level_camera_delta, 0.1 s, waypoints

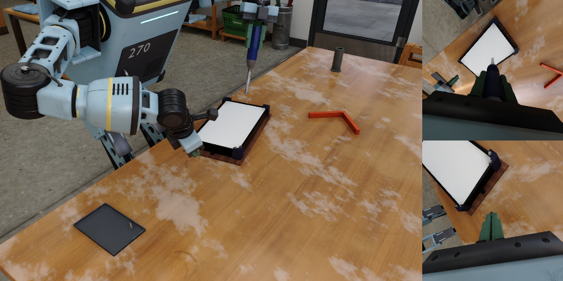R -48 578 829, 21 88 43, 49 28 -82, 2. L 135 378 1138, -12 96 -26, 97 17 17, 30. Base. Camera 645, 0 55 84, 100 0 0

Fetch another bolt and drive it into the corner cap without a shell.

R515499524504495494499 L512501513502503499470 B500500500
